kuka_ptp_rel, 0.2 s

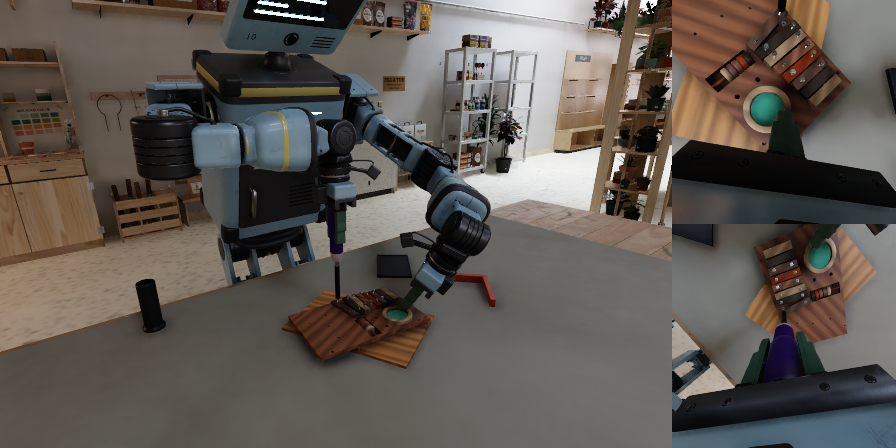R joints 106 20 -92 114 -95 89 15, 376 -28 194, 0 0 -100, 98 -18 0, 34. L joints 82 14 -76 56 94 -91 -111, 490 75 44, -46 -27 -85, -50 86 0, 0. Torso joints 457. Base. Camera 1022 -445 472, -80 51 -31, 55 83 -3

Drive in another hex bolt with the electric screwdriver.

R: GRIP(20.2)
L: GRIP(0.2)
